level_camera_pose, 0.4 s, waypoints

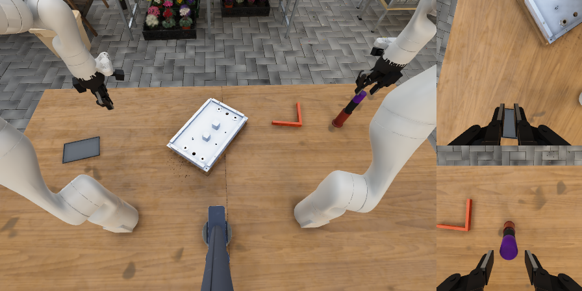R 549 585 565, -1 100 3, 100 1 3, 50. L -393 588 505, 0 100 0, 37 0 -93, 15. Camera 808, 0 87 49, 100 0 0
R637646391499600503600501503050 L402647376500600500537500407015

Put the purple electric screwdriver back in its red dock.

R637634391499600503600501503050
